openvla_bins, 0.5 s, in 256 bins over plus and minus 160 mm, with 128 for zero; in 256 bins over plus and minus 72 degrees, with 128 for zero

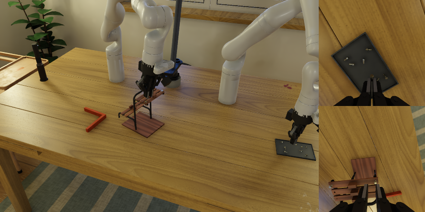R -43 -58 1108, -11 75 65, -71 40 -58, 14. L 546 134 1129, 0 82 58, -74 39 -55, 2. Camera 814, -1 -82 -57

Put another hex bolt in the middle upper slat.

173 130 139 123 182 148 54 92 104 139 139 166 172 0
